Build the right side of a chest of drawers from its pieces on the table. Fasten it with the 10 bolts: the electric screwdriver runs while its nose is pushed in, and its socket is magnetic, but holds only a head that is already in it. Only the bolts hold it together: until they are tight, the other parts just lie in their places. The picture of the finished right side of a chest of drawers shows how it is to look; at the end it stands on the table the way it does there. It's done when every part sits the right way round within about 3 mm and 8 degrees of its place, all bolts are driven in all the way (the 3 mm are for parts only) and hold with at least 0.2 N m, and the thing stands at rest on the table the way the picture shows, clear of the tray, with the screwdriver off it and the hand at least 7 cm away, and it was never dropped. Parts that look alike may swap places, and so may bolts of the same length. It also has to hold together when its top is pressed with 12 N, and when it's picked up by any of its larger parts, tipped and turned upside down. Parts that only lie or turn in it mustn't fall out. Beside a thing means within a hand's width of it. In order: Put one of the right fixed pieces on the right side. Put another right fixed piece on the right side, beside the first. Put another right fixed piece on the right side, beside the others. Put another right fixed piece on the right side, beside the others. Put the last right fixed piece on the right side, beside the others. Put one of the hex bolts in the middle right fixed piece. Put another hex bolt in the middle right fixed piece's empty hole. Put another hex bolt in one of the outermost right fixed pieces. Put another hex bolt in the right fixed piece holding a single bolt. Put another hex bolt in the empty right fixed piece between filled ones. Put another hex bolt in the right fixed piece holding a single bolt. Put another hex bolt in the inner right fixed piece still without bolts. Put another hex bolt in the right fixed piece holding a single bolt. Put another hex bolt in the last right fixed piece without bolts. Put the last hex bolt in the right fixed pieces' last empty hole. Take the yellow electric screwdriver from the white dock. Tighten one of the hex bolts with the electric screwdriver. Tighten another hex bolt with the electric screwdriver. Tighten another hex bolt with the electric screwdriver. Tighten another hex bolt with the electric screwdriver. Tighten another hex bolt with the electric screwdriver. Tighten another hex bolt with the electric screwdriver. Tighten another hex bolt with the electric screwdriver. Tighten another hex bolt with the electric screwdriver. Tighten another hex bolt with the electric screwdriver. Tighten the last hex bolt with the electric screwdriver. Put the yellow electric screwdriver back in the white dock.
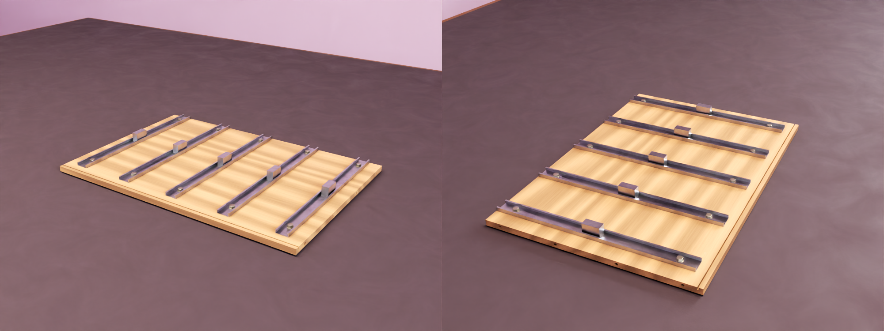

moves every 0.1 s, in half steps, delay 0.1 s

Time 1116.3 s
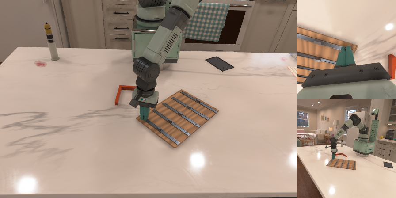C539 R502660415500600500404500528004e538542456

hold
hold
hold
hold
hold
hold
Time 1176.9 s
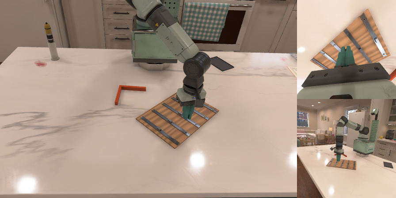C539 R541650404500600500404500471004e491545450

R456516428498494500500
R467516444498496502500
R476516460
R488516477
R495514493
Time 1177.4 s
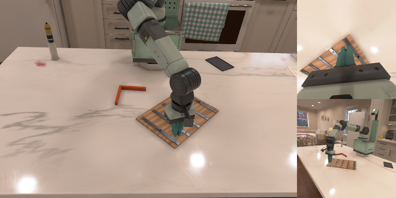C539 R531655388500600500406500467004e491558448

hold
R500502500
hold
hold
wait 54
R500502498
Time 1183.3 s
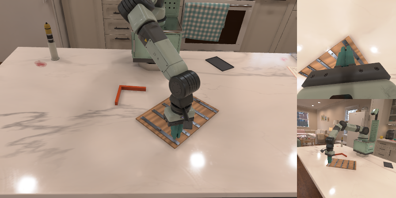C539 R531656388500600500406500467004e491559448

R501506494
R501508494
R501508494
R502508492
R501508494
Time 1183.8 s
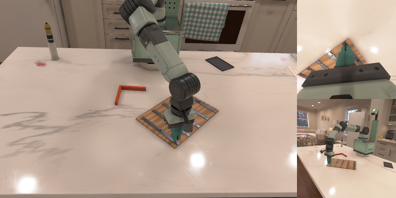C539 R531658386500600500406500467004e492561447

R501508496
R502506498
R502506500
R500506500
R500506500
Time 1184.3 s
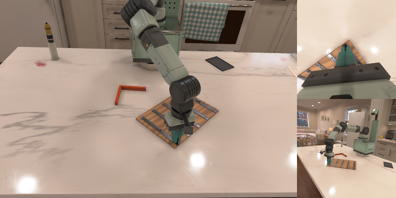C539 R531660385500600500406500467004e493563447

R500500500
hold
hold
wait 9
R500498502
R500496502
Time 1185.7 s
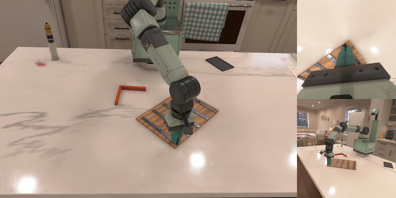C539 R531660385500600500406500467004e493563447

R498496500
hold
hold
R502502500
R502504500
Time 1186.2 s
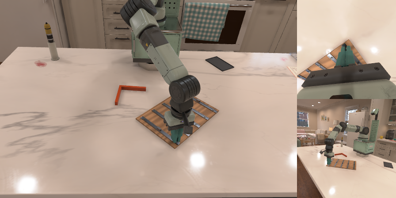C539 R531659386500600500406500467004e493563447

R502504500
R502504498
hold
R500500500
hold
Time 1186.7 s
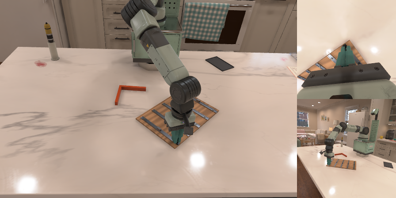C539 R532660385500600500406500467004e494563447

hold
hold
hold
hold
hold
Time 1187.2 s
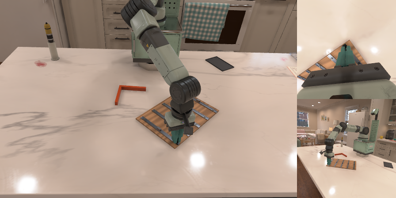C539 R531660385500600500406500467004e493563447

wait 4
R498498500
R498496500
R498496500
R498498500
hold
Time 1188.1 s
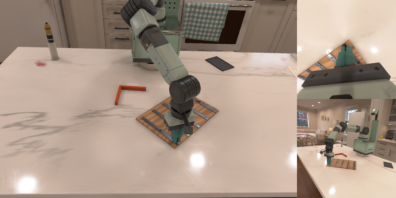C539 R531659385500600500406500467004e493563447

R498502500
R500504500
R500504500
R502504500
R502504500
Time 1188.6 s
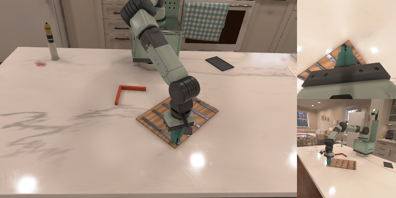C539 R531660385500600500406500467004e493563447

hold
R502502500
R502504500
hold
hold
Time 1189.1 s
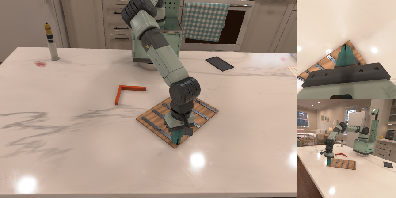C539 R531661385500600500406500467004e494564447

R500502502
hold
R500500500
hold
hold
hold
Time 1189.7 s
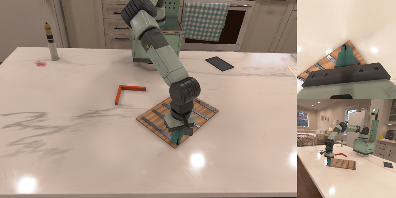C539 R531661386500600500406500467004e494564447

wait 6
R498500500
hold
R498500498
hold
hold
hold
hold
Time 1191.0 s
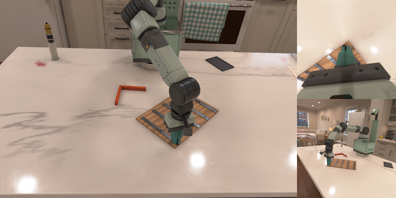C539 R531661385500600500406500467004e494564447

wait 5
R500502502500506500500
R502502502500520500500
R502502502500548498500
R504502501500574498500
R502502500500592500500
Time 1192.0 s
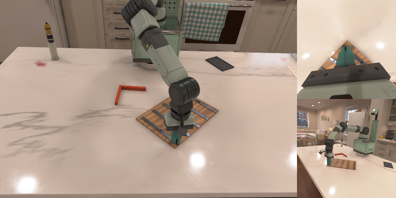C539 R531661385500600499400500492004e494563447

R502500500502602500500
R504500501500606500500
R502500500500606500500e512490500
R502500500500608500500
R500500500500608500500
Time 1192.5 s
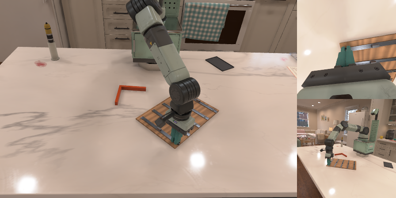C539 R531661385500600500437500577004e498560447

R500500500500606500500
R500500500500606500500
R500500500500608500500
R500500500500608500500
R500500502500608500500e514492501
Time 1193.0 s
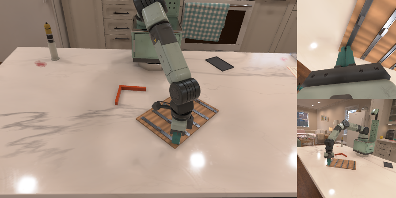C539 R531661385500600499531501595004e503556447

R500500502500608500500
R500500502500606498500
R500502502502606498500
R500502502502606500500
R500502500500608500500
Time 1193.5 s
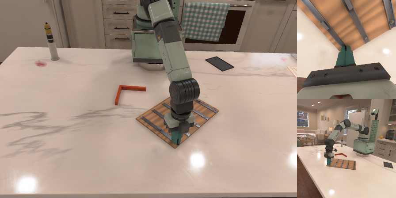C539 R531661385501600500597499525004e508554447

R500502500500606500500
R500502502500604500500
R500502502500608500500
R500502500500608500500
R498502500500606500500
